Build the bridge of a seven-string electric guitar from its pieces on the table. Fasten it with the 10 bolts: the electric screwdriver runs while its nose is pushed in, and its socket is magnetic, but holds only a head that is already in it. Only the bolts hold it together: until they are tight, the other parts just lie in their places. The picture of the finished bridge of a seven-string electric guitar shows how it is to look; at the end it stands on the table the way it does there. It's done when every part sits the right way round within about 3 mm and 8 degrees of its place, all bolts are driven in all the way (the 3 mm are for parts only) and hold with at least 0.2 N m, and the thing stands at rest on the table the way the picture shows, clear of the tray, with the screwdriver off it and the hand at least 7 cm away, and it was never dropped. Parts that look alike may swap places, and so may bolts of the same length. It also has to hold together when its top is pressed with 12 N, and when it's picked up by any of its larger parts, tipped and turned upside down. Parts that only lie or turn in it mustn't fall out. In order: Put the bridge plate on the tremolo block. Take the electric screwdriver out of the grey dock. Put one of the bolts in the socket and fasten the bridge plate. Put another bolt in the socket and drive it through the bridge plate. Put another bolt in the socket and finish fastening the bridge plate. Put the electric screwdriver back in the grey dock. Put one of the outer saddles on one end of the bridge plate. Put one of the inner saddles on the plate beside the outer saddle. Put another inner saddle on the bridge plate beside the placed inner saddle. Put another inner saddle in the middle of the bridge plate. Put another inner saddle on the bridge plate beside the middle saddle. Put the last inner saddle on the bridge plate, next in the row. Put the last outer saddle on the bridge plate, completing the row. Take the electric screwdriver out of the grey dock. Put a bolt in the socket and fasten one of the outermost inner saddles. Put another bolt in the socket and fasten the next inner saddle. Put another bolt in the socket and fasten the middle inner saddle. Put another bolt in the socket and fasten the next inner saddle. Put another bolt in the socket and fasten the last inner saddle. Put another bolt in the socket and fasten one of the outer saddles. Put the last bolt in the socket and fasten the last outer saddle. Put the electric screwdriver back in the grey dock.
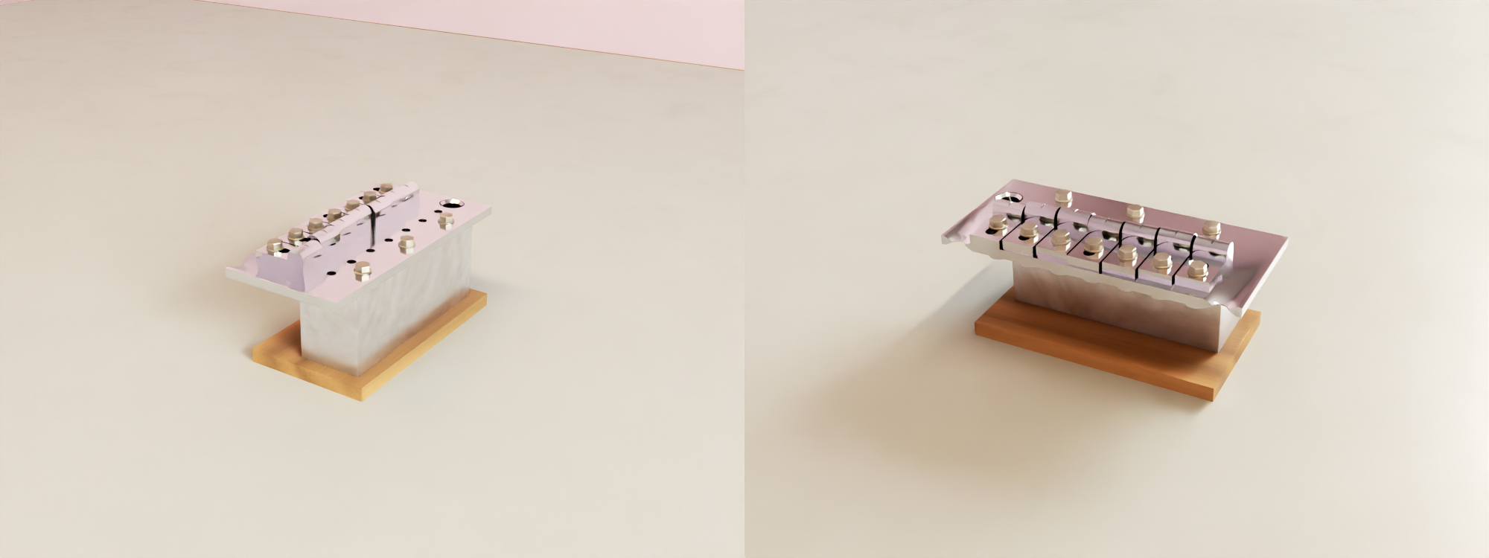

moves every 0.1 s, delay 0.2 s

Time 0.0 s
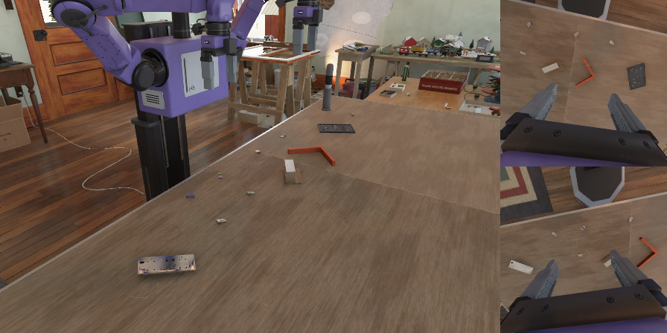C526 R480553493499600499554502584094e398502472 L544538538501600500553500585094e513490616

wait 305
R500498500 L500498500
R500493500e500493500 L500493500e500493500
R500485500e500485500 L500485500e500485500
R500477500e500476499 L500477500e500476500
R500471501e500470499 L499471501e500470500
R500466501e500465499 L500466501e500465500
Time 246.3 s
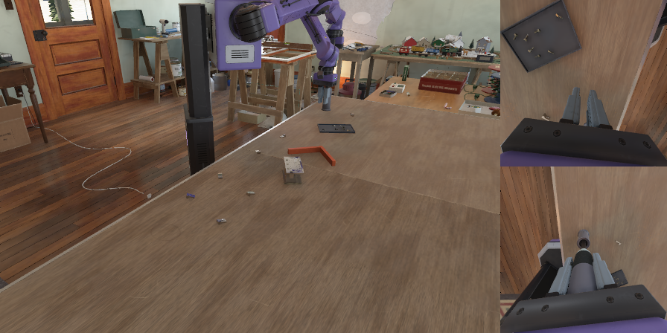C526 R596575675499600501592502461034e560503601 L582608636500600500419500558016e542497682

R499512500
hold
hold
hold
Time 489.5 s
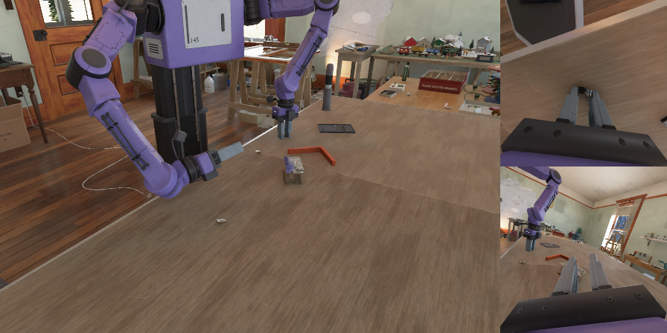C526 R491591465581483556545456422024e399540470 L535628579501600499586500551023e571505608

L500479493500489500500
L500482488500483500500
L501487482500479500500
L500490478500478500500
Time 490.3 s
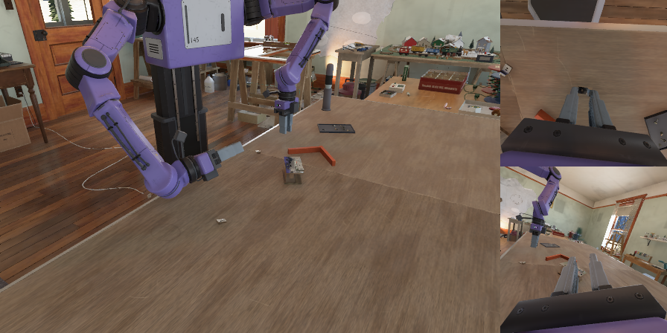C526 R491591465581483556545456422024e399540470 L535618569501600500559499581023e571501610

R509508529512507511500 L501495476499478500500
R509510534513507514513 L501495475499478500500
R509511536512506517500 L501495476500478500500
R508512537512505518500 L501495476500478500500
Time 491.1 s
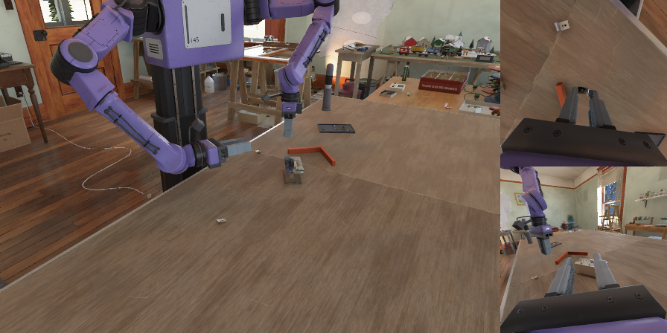C526 R496598487591502542542494410037e391535470 L536614552501600501506499600023e570505603

R506512533504501522500 L501496476500477500500
R505512532502500522500 L501496476500478501500
R505512532501499522500 L501497475500478501500
R504513532500499523500 L501496475499478500500
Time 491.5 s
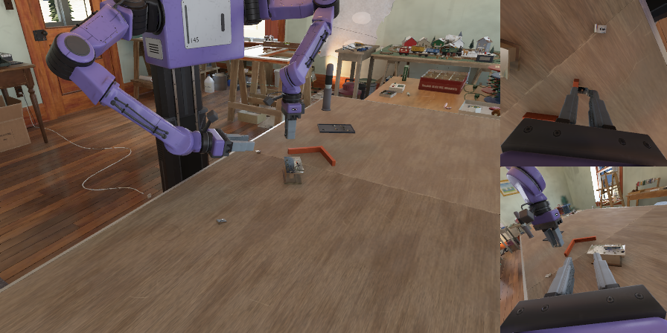C526 R499602499588524541540511409037e391531469 L536613543501600501478499597023e569508599

R505512531498499523500 L501496475499478500500
R504512530497499523500 L501495475499478500500
R504511529496499523500 L501495475500478500500
R504510528495499522500 L500495476500478500500
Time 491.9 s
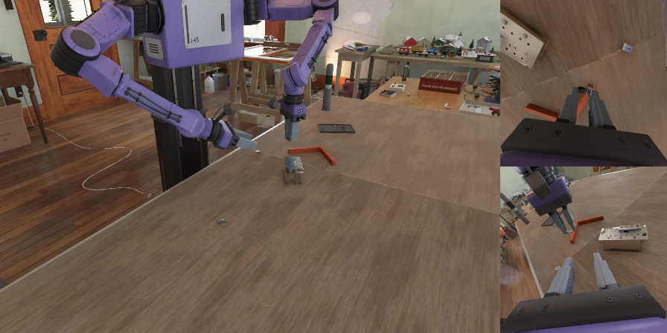C526 R501606511577548542536520409037e397528467 L536611534500600501451500587023e568510594

R504509527493498522500 L500496476500478500500
R503509526493498522500 L501496476500478500500
R503509525492498521500 L501496476500478500500
R502509525491498521500 L501497476499478500500
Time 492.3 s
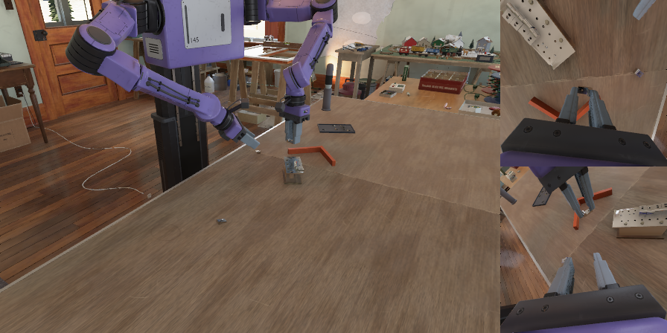C526 R502608520562568539532523408037e406527466 L536610526500600501431499573023e566511590

R502509524490498520500 L502496476499478499500
R501509522489498520500 L501497476499478500500
R501509522488499519500 L501496476500477500500
R500509522488499519500 L501497476500477500500
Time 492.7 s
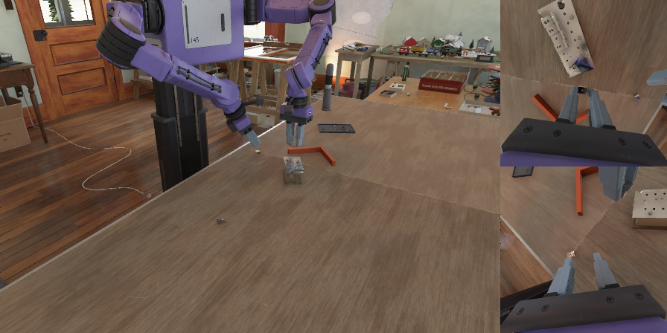C526 R503612530539587530529520406037e429522467 L536609516500600501412500548023e563513584

R500508522487498519500 L501496475500478500500
R501508520487498518500 L500498476500478500500
R500509519486498518500 L500503478499479500500
R500512516487499516500 L500508483499480499500
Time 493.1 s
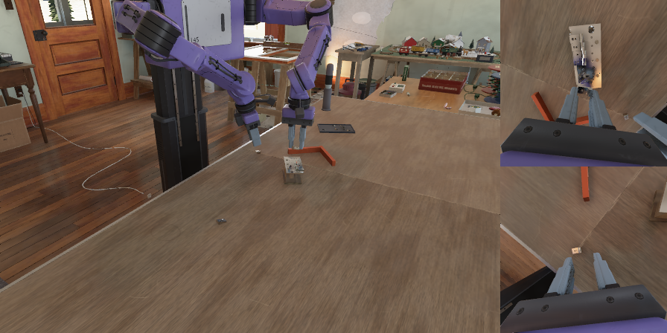C526 R504615538516597516527511404037e449519477 L536608507499600501402499520023e559516578

R499515510490499512500 L500515490499486499500
R499517504494499507500 L500517496
R499512499 L500513499500498500500
R500506499
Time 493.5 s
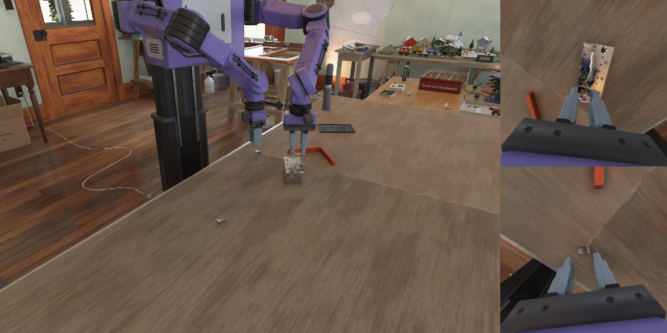C526 R504619542501600503527503404037e460519486 L536611503500600501400500502023e556519575

hold
hold
R500500500
hold
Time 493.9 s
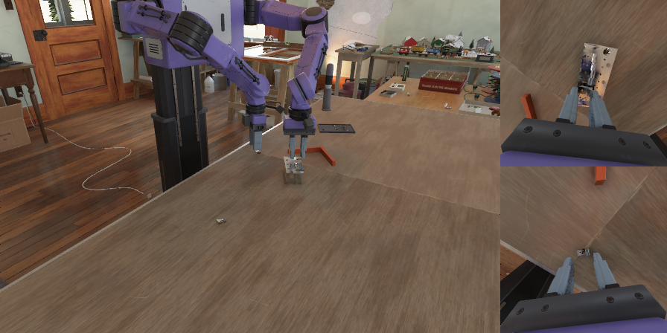C526 R504622542499600502527502404037e462521488 L536614502500600501400500501023e555521574

hold
hold
hold
hold
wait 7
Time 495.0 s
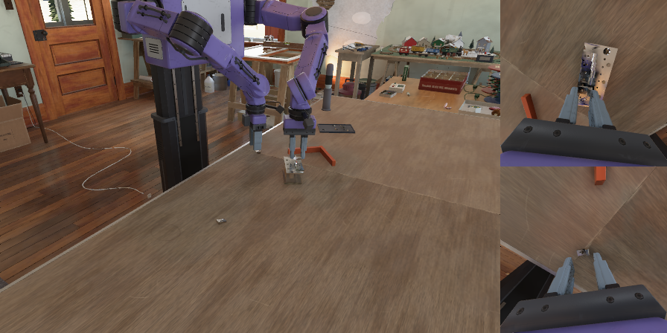C526 R504622542500600502527502404037e462521488 L536614502500600501400500501023e555521574

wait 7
L500502500
L499504500
L499505500
L500505500
L500504500
L500504501
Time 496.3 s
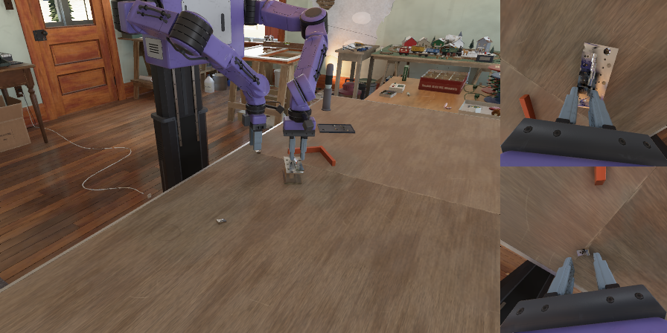C526 R504622542500600502527502404037e462521488 L536615502500600501400500501023e555522574

L500504500
L500504500
L500500500
hold
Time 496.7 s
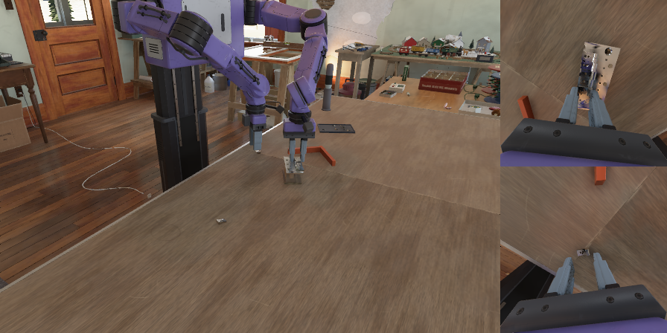C526 R504622542500600502527502404037e462521488 L536616502500600501400500501023e555523574

hold
hold
hold
hold
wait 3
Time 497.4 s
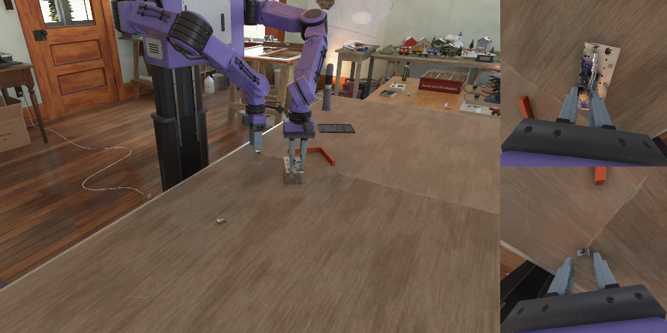C526 R504622542500600502527502404037e462521488 L536616502500600501400500501023e555523574

L500500499
L500501498
L499501498
L499501498
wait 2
L500501500
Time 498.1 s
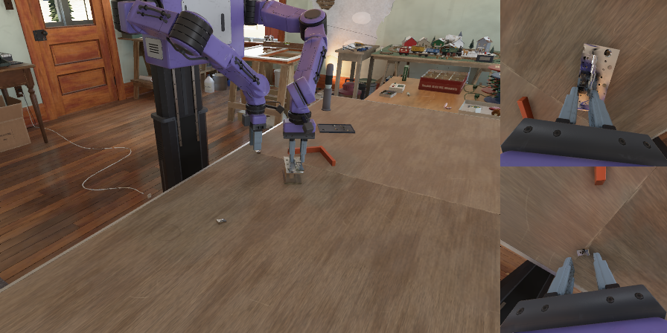C526 R504622542500600502527502404037e462521488 L536617502500600501400500501023e554523573

hold
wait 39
R500502500
R500504500
R500506500
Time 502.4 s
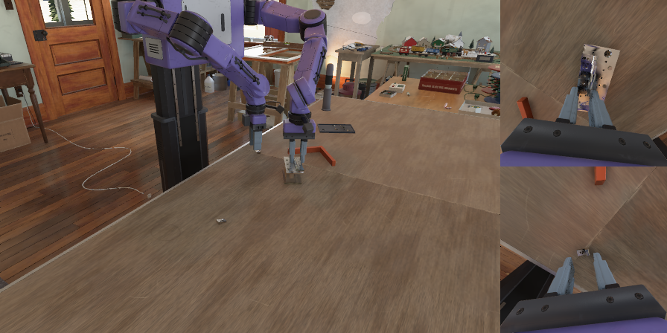C526 R504622542500600502527502404037e462521488 L536617502500600501400500501023e554523573

R500506499
R500506499
R500506499500500499500
R500507500
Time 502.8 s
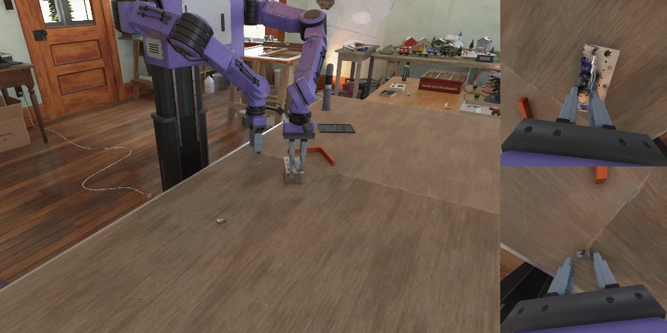C526 R504623542500600502527502404037e462522488 L536617502500600501400500501023e554523573

R500507500
R499505500
R500504500
R500503500
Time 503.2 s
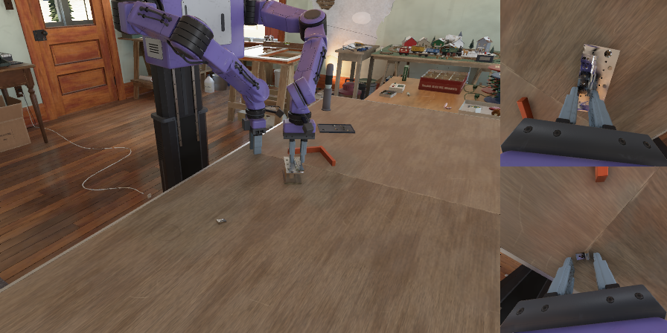C526 R504626542500600502527502404037e462524489 L536617502500600501400500501023e554523573

R500503500
R500503500
R500503500
R500500500 L500500500
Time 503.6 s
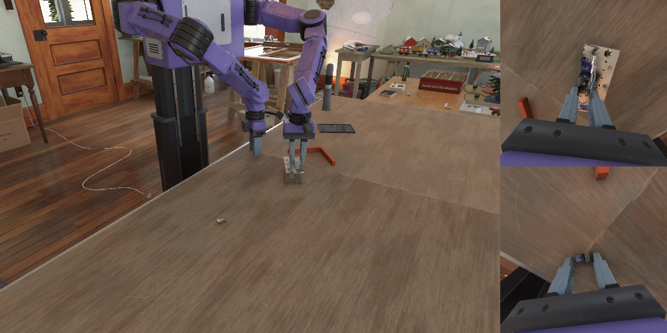C526 R504627542500600502527502404037e462525489 L536617502500600501400500501023e554523573

hold
hold
hold
hold
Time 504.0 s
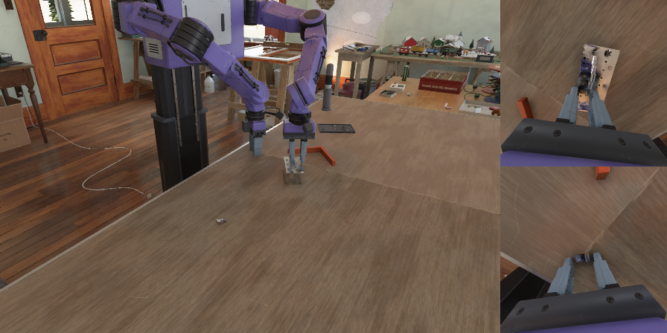C526 R504627542500600502527502404037e462525489 L536617502500600501400500501023e554523573

hold
R500500500500500500463
hold
hold
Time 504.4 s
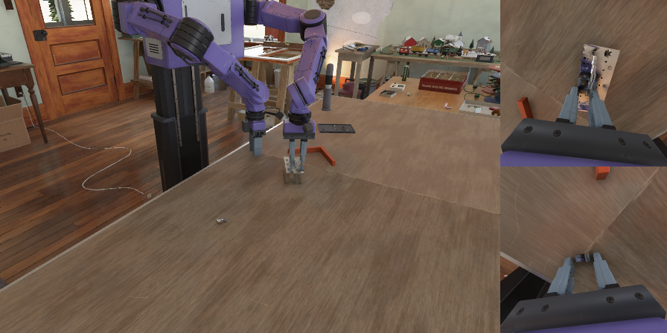C526 R504627542500600502527502404037e462525489 L536617502500600501400500501023e554523573

hold
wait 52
R500497500 L500500500500500500515
R499488500500502500500 L500500500500500500506
R500478499500505500500
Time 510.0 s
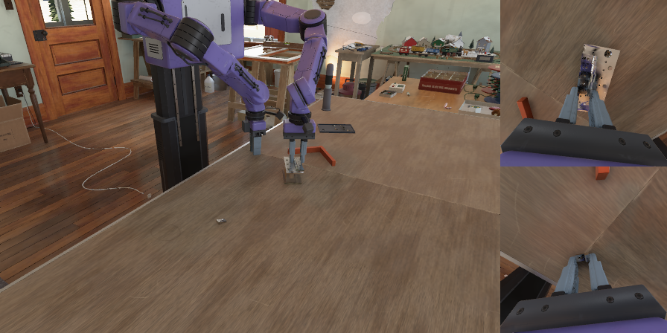C526 R504627542500600502527502404023e462525489 L536617502500600501400500501023e554523573

R502474497500512500500
R505476494500518500500 L500497500
R508478490500522500500 L500487500
R510480487500522501500 L505478503
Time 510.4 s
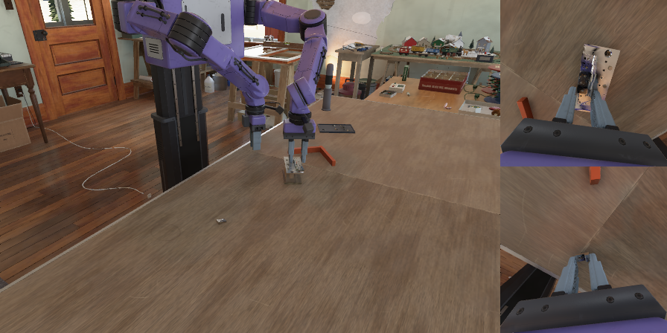C526 R504620541501600502518502402023e461520486 L536617502500600501400500501029e554523573

R512480486500522501500 L519476510499501502500
R513481487500522500500 L534481519499502503500
R514481487500522500500 L547489524
R514482486500522500500 L551495526499502502500
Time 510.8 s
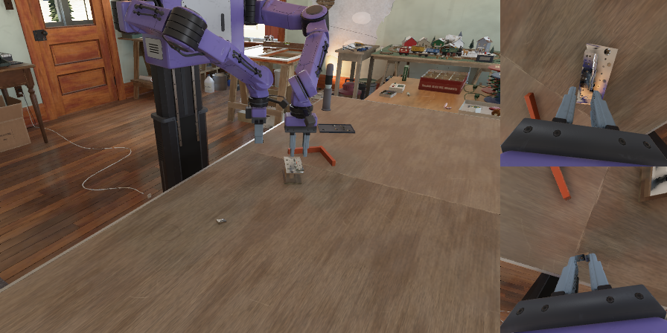C526 R508613537501600502493502400023e459518484 L538611503499600500400499501029e557519576

R513482485500522500500 L553498526500501501500
R513482484499522500500 L553498526500500500500
R514483484499522500500 L554498526501499499500
R515485484500522500500 L553499525501499498500
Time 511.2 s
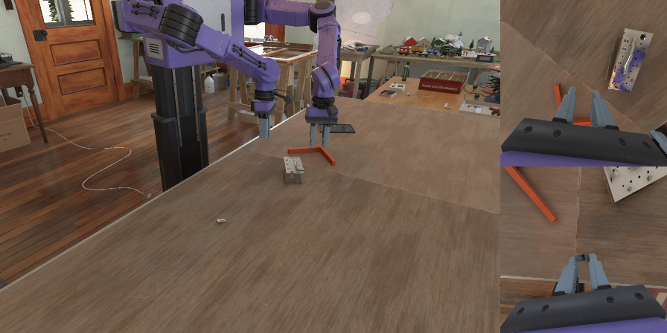C526 R513606532501600502463502407023e457515482 L559608513496600499400496504029e566516590

R515488483500522500500 L548500522501499498500
R516490482500522500500 L539501518501499498500
R517493481500522500500 L529501513
R517495480500523500500 L520501510501499499500
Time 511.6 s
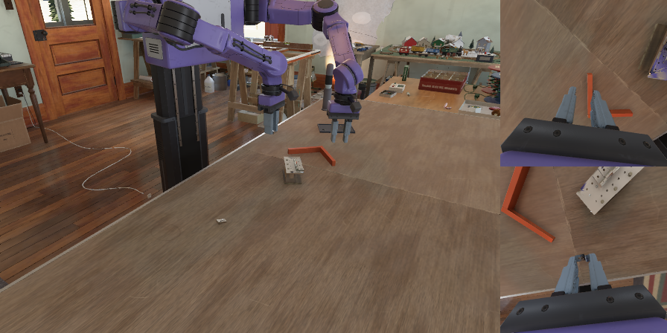C526 R518601527502600501441502419023e456514481 L575607521498600500400498503029e568516595

R516499481500523500500 L510501505501499499500
R516502481500522500500
R516505481499522500500
R517506481499522500500
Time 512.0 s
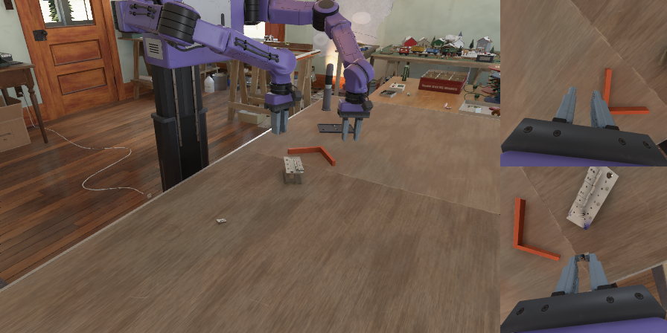C526 R525599519501600501418502442023e456516482 L584608525499600501400499501029e569516598

R517509481499522499500
R517510482500522499500
R516512482500522499500
R514514483500522500500
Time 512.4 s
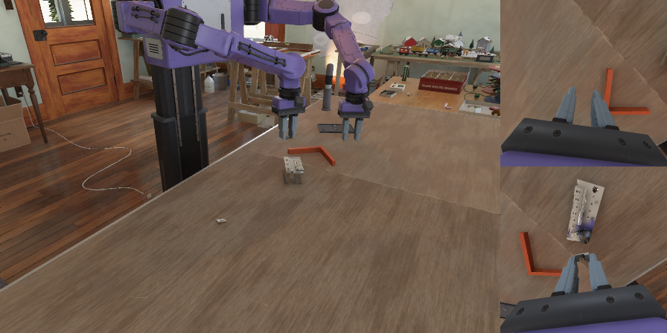C526 R531602512501600500405501467023e459519484 L584608525500600501400500501029e569516598

R512518486500522500500
R509520490499519500500
R505521495499512499500
R502518498499506499500
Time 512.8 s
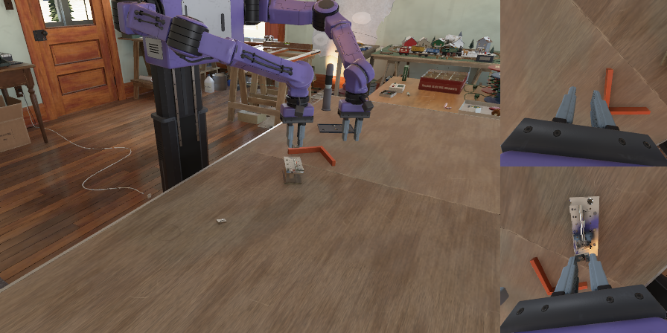C526 R536607506501600500400501495023e461525488 L584608525500600501400500501029e569516598

R500512499
hold
hold
hold
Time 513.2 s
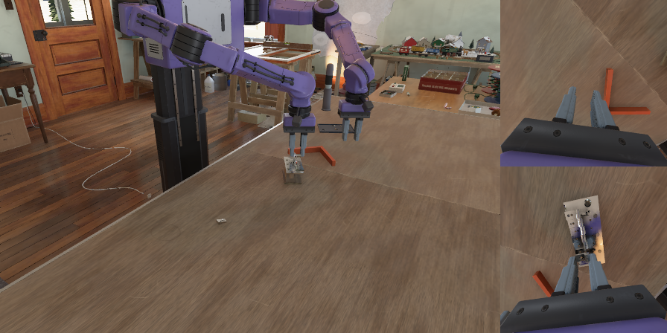C526 R537613505502600499400502503023e462528489 L584608525500600501400500501029e569516597

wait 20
R499502500
R498503500
R498505500
R499504500
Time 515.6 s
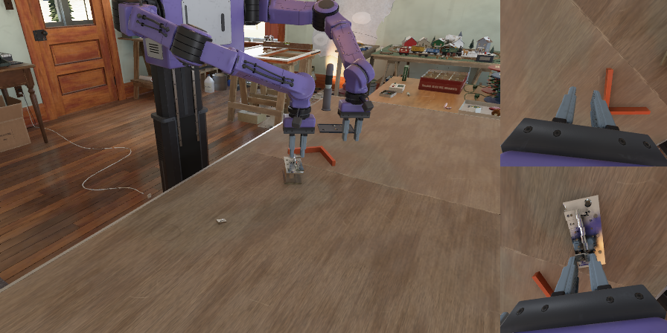C526 R537614505502600499400502503023e461528489 L584608525500600501400500501029e569516597

R499504500
R500503500
R500504500
R500504500
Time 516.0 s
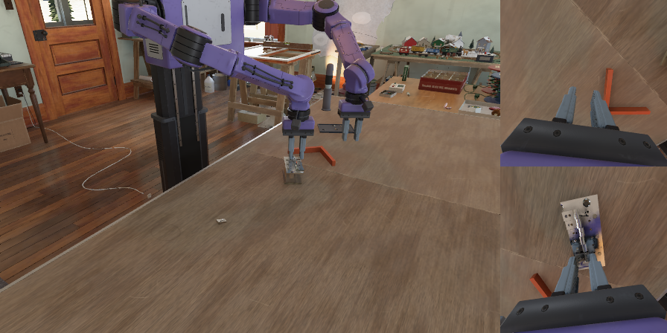C526 R537615505502600499400502503023e461529489 L584608525500600501400500501029e569516597

R499504500
R500500500
hold
hold
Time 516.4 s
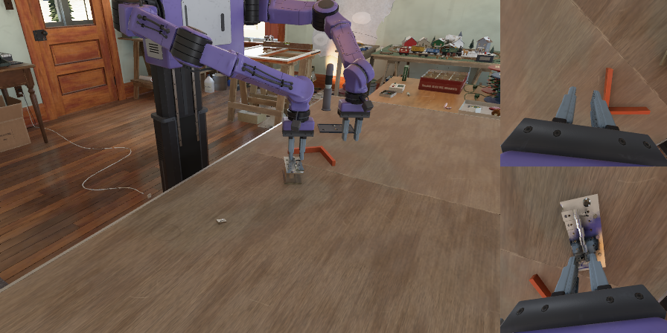C526 R537616505502600498400502503023e462529490 L584608525500600501400500501029e569516597

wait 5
R499500500
R499501499
hold
R500502498
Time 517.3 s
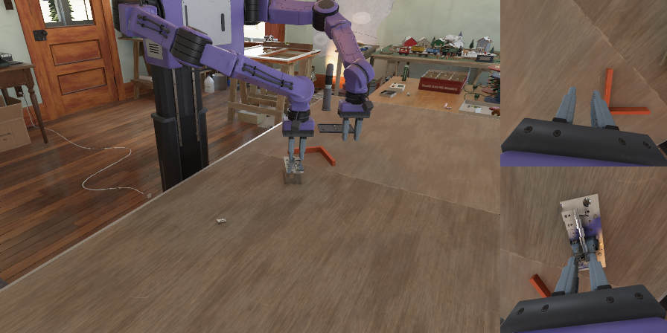C526 R537616505502600499400502503023e461529489 L584608525500600501400500501029e569516597

hold
hold
R500501499
hold
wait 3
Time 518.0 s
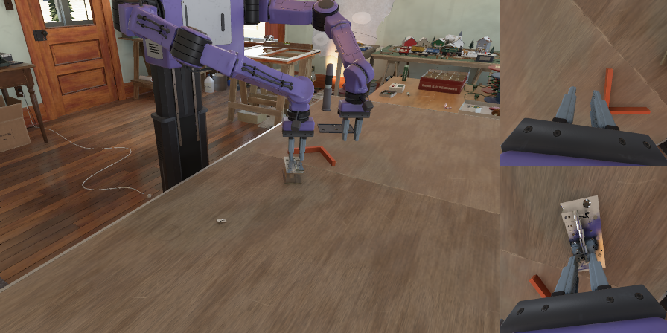C526 R537616505502600499400502503023e461529490 L584608525500600501400500501029e569516597

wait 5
R500501500
R500502500
hold
R500502500
hold
hold
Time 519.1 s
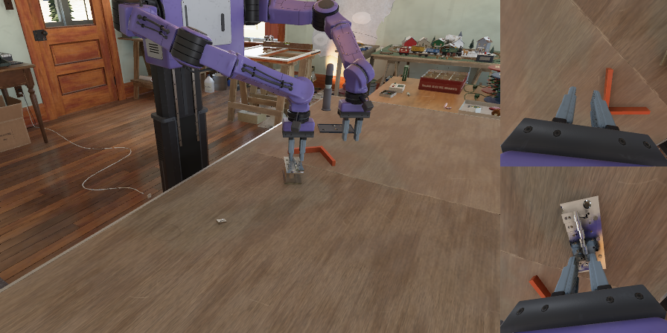C526 R537616505502600499400502503023e461530490 L584608525500600501400500501029e569516597

hold
hold
hold
hold
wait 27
